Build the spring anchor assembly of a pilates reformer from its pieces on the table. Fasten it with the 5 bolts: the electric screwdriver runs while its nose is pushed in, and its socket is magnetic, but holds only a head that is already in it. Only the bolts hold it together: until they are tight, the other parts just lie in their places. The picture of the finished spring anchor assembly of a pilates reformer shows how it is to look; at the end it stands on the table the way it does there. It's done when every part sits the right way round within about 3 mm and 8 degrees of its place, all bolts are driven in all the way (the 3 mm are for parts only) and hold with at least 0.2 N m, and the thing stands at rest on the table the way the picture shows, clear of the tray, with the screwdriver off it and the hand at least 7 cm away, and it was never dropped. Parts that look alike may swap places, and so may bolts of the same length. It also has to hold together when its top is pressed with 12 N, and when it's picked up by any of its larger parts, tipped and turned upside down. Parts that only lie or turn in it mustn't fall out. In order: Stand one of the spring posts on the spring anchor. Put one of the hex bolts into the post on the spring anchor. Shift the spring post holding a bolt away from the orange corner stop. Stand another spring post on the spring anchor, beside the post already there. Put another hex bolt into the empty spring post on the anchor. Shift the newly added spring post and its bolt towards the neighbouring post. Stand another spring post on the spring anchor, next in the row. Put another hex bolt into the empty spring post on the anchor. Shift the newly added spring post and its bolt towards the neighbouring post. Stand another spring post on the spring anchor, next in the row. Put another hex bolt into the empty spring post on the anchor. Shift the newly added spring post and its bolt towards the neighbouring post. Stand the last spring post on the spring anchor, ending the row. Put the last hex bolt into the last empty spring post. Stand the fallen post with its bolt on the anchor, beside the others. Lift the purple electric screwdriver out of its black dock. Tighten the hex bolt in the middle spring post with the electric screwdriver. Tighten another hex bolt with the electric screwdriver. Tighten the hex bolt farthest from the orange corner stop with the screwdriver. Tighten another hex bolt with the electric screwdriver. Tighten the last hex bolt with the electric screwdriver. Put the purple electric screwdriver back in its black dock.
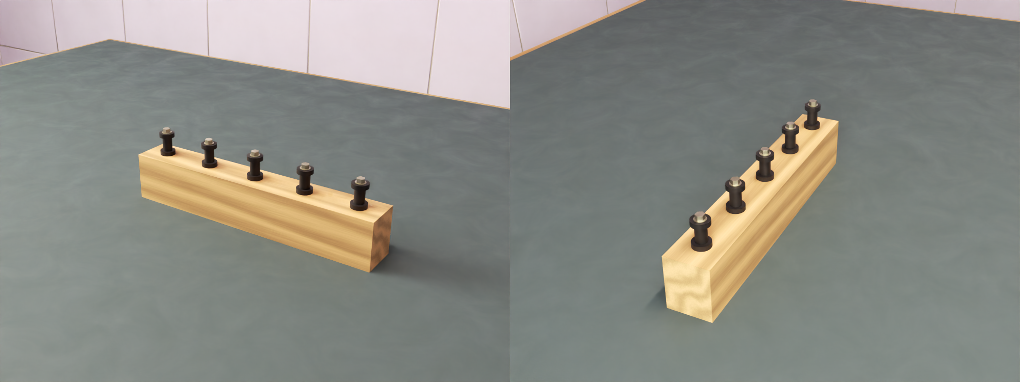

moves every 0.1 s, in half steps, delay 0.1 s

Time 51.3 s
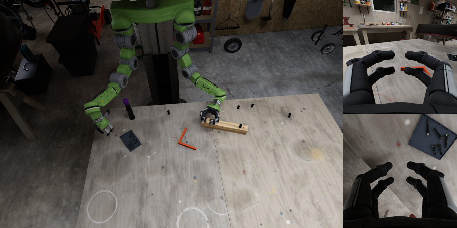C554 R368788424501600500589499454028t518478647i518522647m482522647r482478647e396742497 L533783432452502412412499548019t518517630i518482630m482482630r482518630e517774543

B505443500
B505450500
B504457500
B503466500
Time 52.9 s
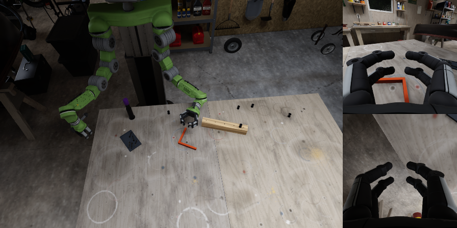C554 R337788420501600500589499453028t518478647i518522647m482522647r482478647e362742493 L502783428452502412412499548019t518517630i518482630m482482630r482518630e482774539

hold
hold
hold
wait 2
L494498499502502502500t500499500i500501500m500501500r500499500
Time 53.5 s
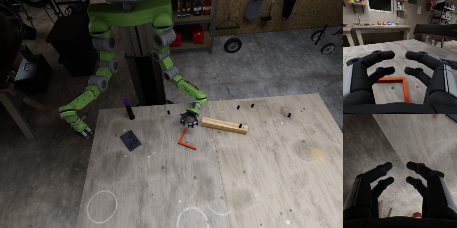C554 R337788420501600500589499454028t518478647i518522647m482522647r482478647e362742493 L502783428452502412412499548019t518517630i518482630m482482630r482518630e482774539

L476498493509510502500
L451498484517518502500
L429496475525526502500
L414494472533532501500
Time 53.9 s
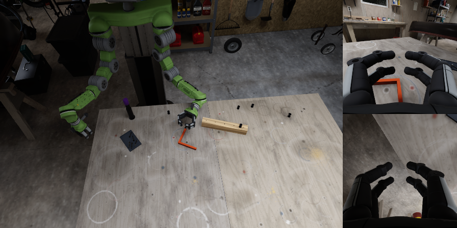C554 R337788420500600500589499453028t518478647i518522647m482522647r482478647e362742493 L496784426445508417417493555017t518516630i518483630m482483630r482517630e483774538

L406494474539534499500
L401498477542534497500
L399498482546532494500
L397498489547530491500
